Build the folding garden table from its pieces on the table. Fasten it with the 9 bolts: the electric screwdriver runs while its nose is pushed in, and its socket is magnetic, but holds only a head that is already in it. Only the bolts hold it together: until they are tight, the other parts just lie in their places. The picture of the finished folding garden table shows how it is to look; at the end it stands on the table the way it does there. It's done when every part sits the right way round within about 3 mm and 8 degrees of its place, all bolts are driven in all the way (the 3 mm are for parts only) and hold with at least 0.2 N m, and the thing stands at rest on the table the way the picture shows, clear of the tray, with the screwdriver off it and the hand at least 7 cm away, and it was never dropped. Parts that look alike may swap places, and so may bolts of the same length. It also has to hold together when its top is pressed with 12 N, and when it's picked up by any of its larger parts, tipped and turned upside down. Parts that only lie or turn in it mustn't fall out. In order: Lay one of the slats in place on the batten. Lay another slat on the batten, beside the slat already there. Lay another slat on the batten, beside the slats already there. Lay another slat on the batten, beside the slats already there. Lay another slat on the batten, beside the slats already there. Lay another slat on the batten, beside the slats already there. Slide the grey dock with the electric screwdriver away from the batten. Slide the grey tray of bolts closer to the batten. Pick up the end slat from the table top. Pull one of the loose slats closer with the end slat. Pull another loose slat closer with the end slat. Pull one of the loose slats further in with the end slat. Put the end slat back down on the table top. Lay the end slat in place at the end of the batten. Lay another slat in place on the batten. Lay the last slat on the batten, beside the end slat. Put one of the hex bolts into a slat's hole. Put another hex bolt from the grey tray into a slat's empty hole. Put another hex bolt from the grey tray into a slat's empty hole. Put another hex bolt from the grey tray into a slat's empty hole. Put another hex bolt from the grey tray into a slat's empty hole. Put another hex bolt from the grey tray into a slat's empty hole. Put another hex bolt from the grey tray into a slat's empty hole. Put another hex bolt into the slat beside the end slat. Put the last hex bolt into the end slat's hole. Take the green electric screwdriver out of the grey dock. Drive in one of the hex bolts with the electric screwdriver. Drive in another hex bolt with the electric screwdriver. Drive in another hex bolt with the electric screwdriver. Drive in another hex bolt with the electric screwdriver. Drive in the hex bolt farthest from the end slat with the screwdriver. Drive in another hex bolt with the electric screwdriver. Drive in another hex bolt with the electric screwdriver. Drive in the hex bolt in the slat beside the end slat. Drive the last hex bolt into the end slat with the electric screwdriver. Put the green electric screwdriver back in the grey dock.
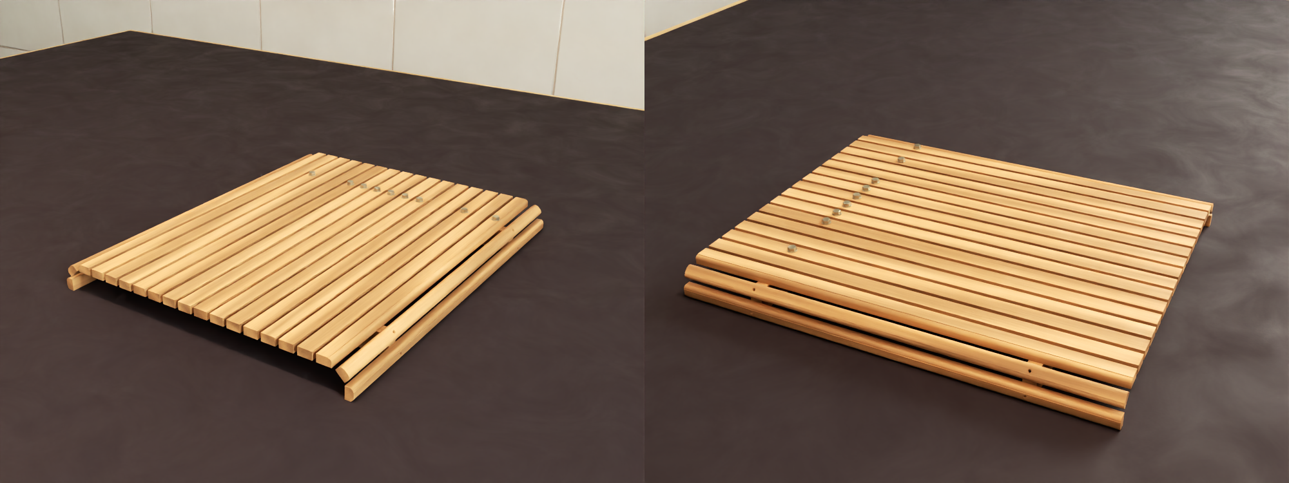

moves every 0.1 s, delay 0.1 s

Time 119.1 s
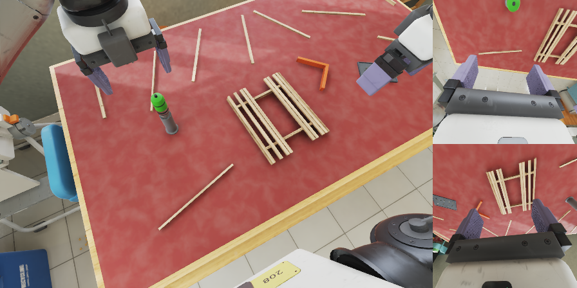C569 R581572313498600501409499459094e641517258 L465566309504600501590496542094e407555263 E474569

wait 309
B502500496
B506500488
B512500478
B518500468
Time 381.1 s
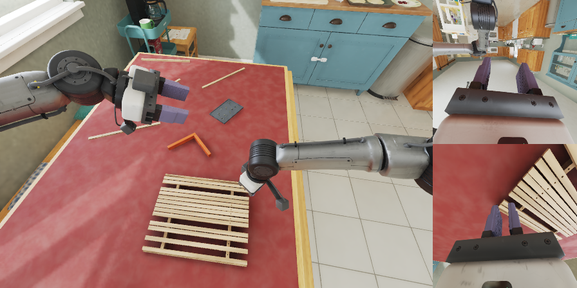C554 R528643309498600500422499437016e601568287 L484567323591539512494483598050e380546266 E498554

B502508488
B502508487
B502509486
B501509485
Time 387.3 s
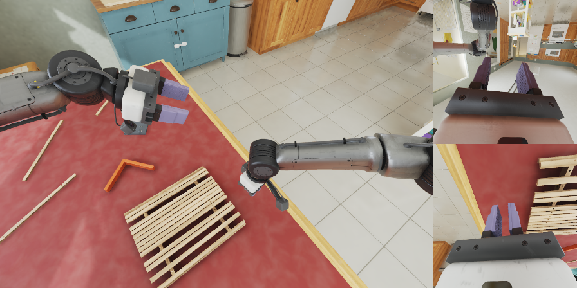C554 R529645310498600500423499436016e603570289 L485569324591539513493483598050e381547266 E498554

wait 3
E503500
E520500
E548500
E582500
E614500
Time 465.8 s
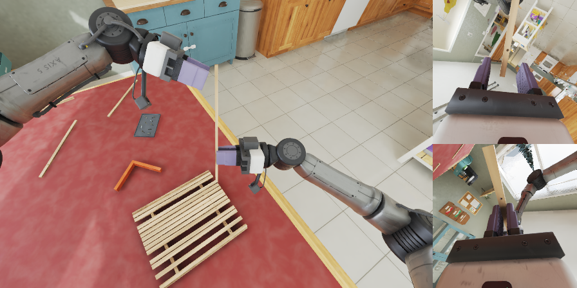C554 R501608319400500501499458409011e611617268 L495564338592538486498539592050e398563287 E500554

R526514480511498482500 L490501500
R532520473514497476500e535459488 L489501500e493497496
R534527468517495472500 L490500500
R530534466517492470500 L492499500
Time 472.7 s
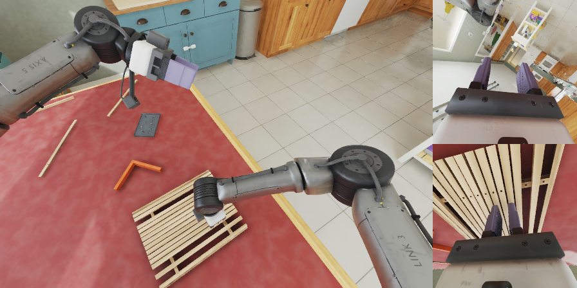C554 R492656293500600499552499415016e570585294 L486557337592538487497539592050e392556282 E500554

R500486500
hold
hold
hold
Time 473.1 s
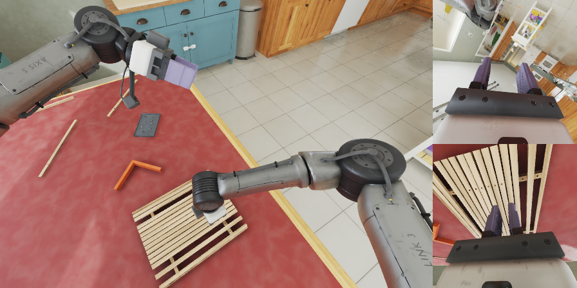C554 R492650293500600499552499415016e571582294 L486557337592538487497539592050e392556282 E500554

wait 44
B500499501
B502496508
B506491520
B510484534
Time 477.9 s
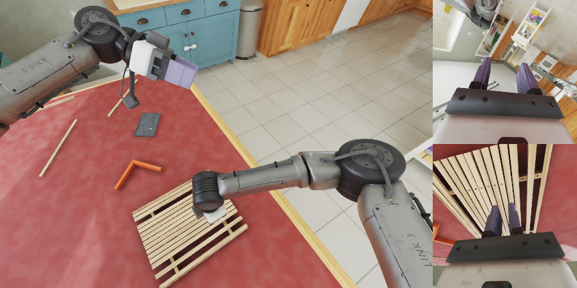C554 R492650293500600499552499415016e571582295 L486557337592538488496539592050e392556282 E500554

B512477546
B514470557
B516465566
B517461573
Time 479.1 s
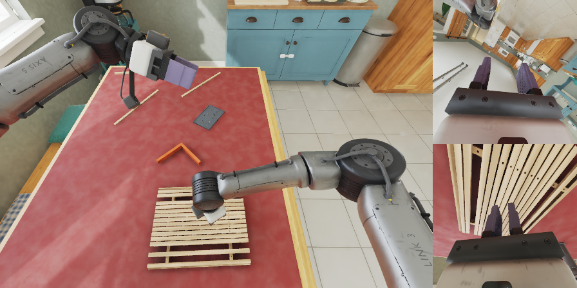C554 R494654297500600499553499415016e572586299 L487562340592538489495539592050e394560284 E500554

B498487523
B500494510
hold
L500499501
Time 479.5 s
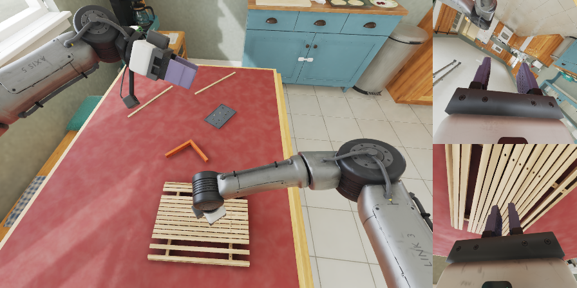C554 R496651292500600499551499414016e575583293 L490559336591538487497539592050e396557283 E500554

hold
hold
hold
hold
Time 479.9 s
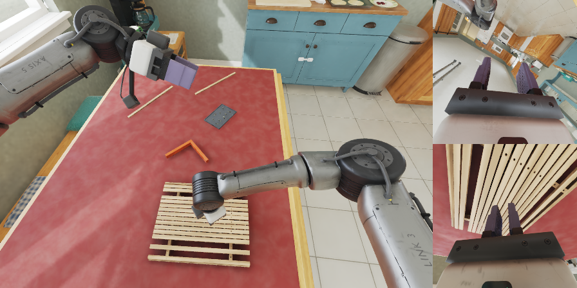C554 R496651292500600499551499414016e575583293 L490559336591538487497539592050e396557283 E500554

hold
hold
hold
hold
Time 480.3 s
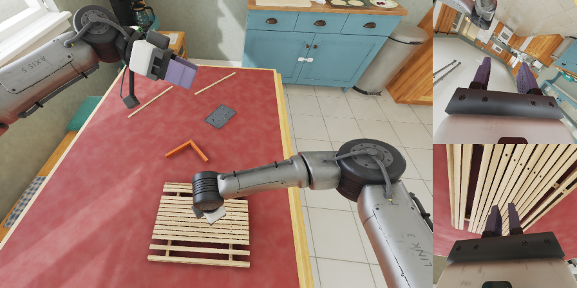C554 R496651293500600499551499414016e575583293 L490559336591538487497539592050e396557282 E500554

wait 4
L500500500500500500522
L498503496500501500500
L496507490501503500500
L492514480502506500500
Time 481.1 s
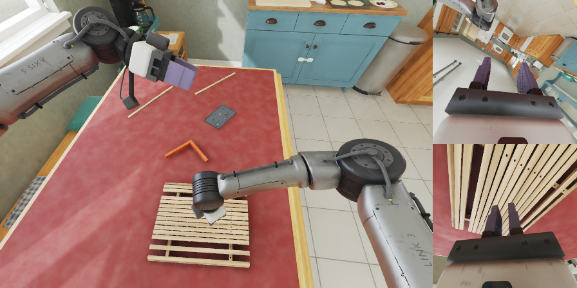C554 R496651293500600499551499414016e575583293 L490559335591538486498539592054e395557282 E500554

L488520470503509500500
L485527461503511499500
L483531456503512499500
L483532455503513499500e475518482
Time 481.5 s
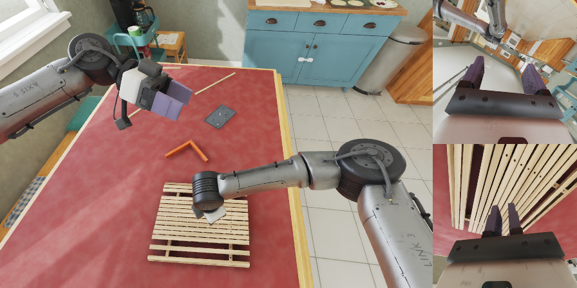C554 R496651293500600499551499414016e575583293 L485569322589539476510534593072e388563278 E500554

L483531456503513499500
L483531456503513498500
L482534455503514498500
L482534454503514498500
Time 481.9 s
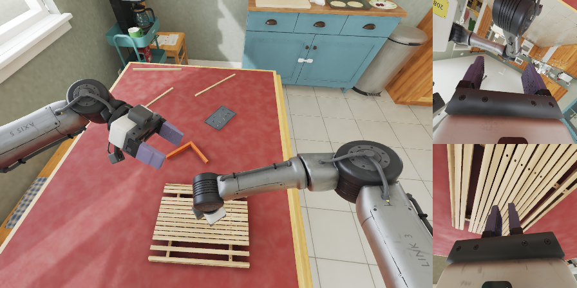C554 R493654296500600499552499415016e571585297 L474585306585538463527529592072e375574271 E500554

L482534455503514497500e482515480
L482534456502514497500
L482534455502513497500
L482535455502513497500
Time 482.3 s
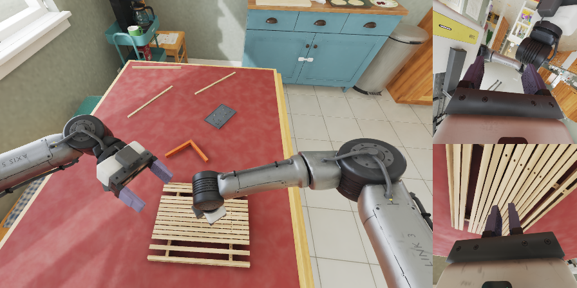C554 R496650292500600499551499414016e575582293 L469597282576536446548524584072e369579259 E500554

L482536456502514496500
L482536457502514496500e490512481
L482537458502513496500
L482537458502513496500
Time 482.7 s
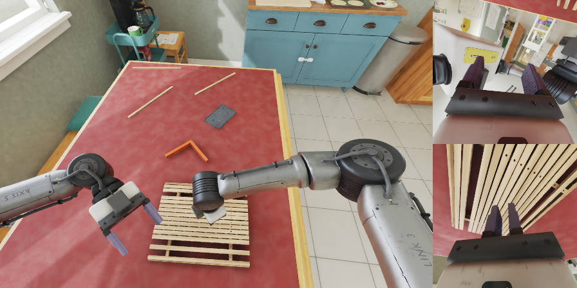C554 R493652296500600499552499415016e572583297 L459614266568534435564517575072e361586252 E500554

L483538458501513495500
L484536459501513495500
L484536459501513495500
L483536461501513495500e496511490
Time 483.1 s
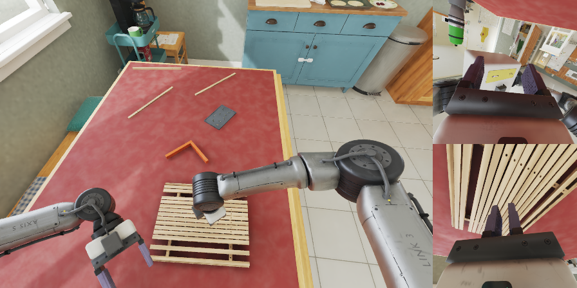C554 R493653296500600499552499415016e572584297 L453628250558531425576512564072e359592247 E500554

L484535462500512495500
L484535463500512495500
L484537462500512495500
L485537463500512495500
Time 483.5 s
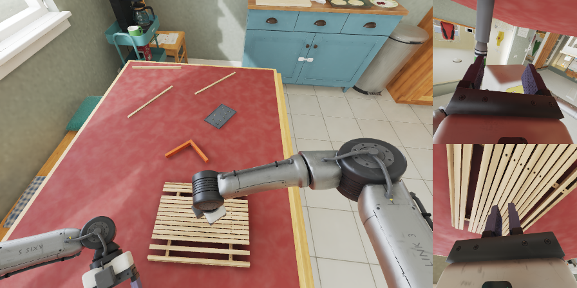C554 R496650293500600499551499414016e575582293 L447643230544526414588504546072e361597240 E500554

L487533467500511495500
L490525475500508496500
L493517484500505498500
L496508492
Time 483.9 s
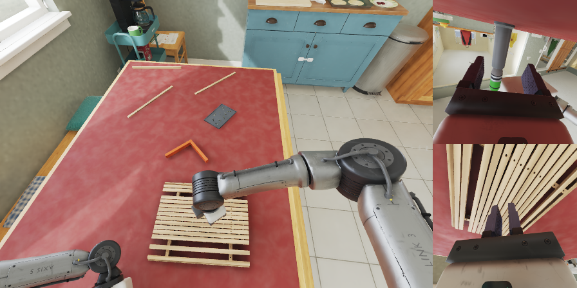C554 R496650293500600499551499414016e575583293 L443653219535523409593499536072e361602238 E500554

hold
L499500500
hold
hold
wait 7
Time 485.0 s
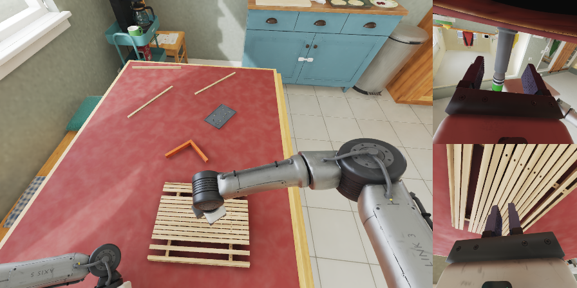C554 R496650293500600499551499414016e575583293 L442655218534524409594499535072e361603237 E500554

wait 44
L501501499
L501502497
L502504493
L504507486e502503501
L507509480500500499484
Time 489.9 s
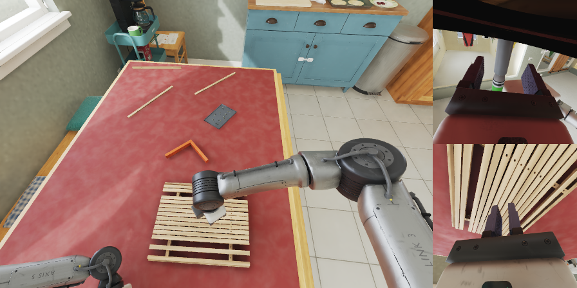C554 R496650293500600499551499414016e575583293 L443656216534524409594499535072e362603237 E500554

L507510479
L507509480
L506507482
L505504484
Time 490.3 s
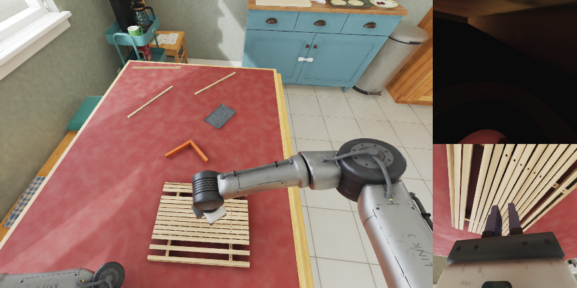C554 R496651293500600499551499414016e575583293 L446660207534523409594498535064e363607236 E500554

L504502486
L504501487
L504502488
L504501489
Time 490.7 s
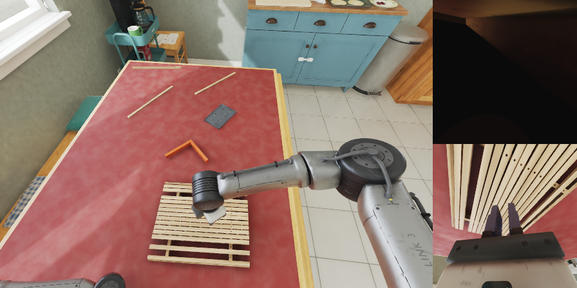C554 R496651293500600499551499414016e575583293 L448661201534523409594498535056e363609235 E500554

L503501492
L501500495
L500500498
L500500499
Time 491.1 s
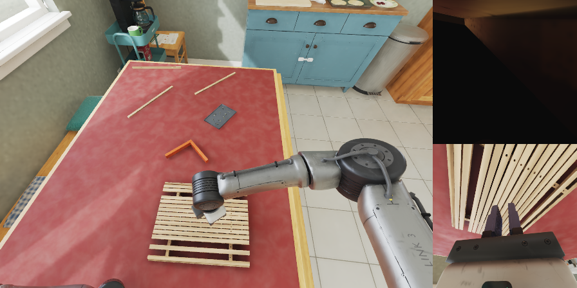C554 R496651293500600499551499414016e575583293 L449661198534523409594498535056e364610234 E500554

L500500500500500501460
L500500500500500500460
L500500500500500500460
L500500500500500500460
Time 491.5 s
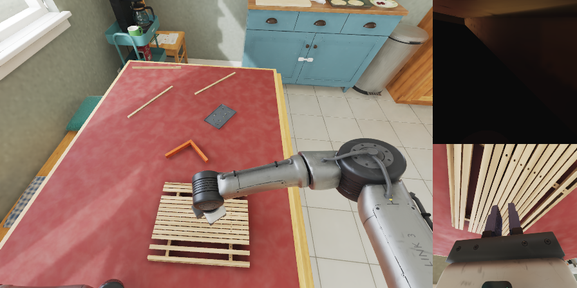C554 R496651293500600499551499414016e575583293 L449661198534523409594498535046e364610234 E500554

L500500500500500500460
L500500500500500500490
L500500500500500500490
L500500500500500500490
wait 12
L499500500
L497500499
L494500498
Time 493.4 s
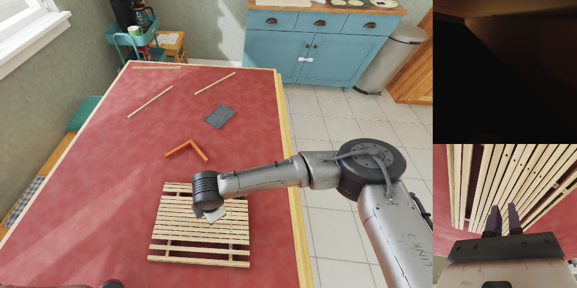C554 R496651293500600499551499414016e575583293 L449661198534524409594499535039e364610234 E500554

L491500497
L486500495
L480500493
L472500490
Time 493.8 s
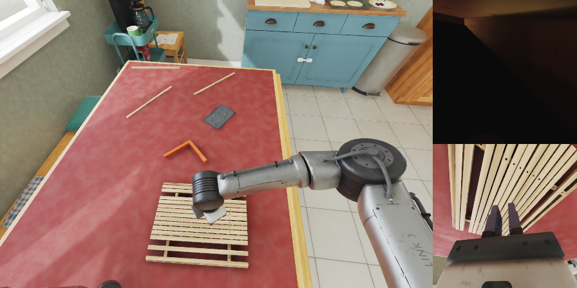C554 R497651293500600499551499414016e574583293 L448661198535524409593498536039e362609232 E500554

L466501486
L465501485
L466501486
L466501487
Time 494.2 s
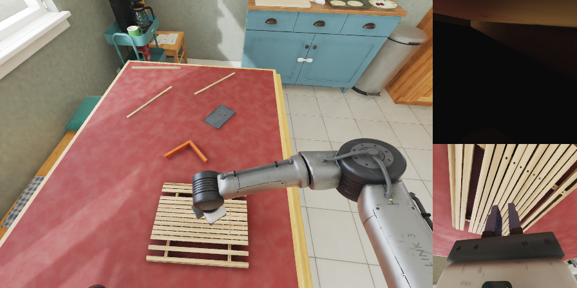C554 R497651293500600499551499414016e574583293 L438661195536524410593497536039e356601225 E500554

L464501486
L464501486
L465501487
L465501487
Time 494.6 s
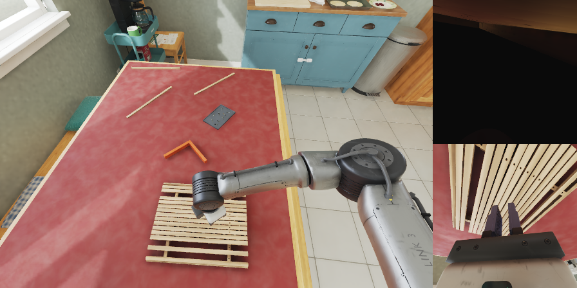C554 R496651293500600499551499414016e574583293 L429661192536524410593497536039e353596220 E500554

L464501487
L463501486
L462501486
L463501486
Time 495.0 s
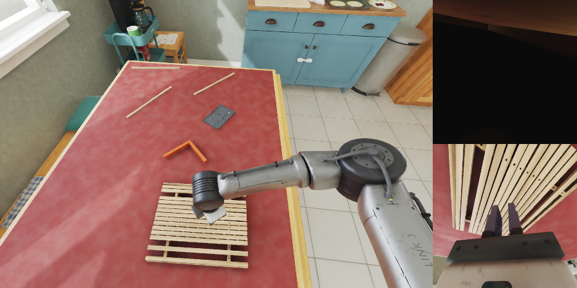C554 R497651293500600499551499414016e574583293 L419661189536524410593497536039e351590214 E500554

L463501486
L463501487
L463501487
L464501487
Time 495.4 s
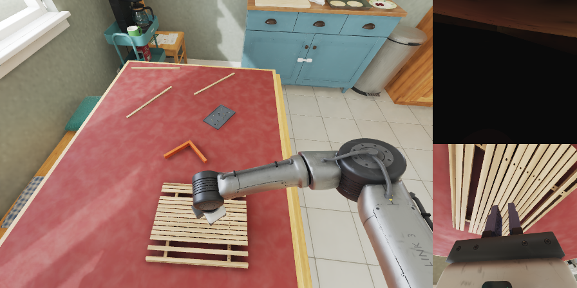C554 R497651293500600499551499414016e574583293 L409661185536524410593497536039e349584209 E500554

L464501487
L464501486
L463501486
L462501485
